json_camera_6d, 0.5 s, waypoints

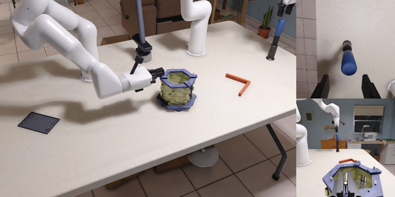R 44 -113 1188, 91 -31 27, 41 56 -72, 6. L 732 -469 1457, 0 79 62, -86 31 -40, 56. Camera 1572, 0 -79 -62
{"right": {"position": [0.044, -0.113, 1.188], "rotation": [-0.065, -0.768, -0.637, 0.405, 0.563, -0.721], "gripper": 0.006}, "left": {"position": [0.732, -0.469, 1.457], "rotation": [0.506, 0.532, -0.679, -0.863, 0.312, -0.398], "gripper": 0.056}}

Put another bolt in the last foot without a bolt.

{"right": {"position": [0.044, -0.105, 1.193], "rotation": [-0.065, -0.768, -0.637, 0.406, 0.562, -0.720], "gripper": 0.000}, "left": {"position": [0.732, -0.469, 1.458], "rotation": [0.506, 0.532, -0.679, -0.862, 0.312, -0.398], "gripper": 0.056}}
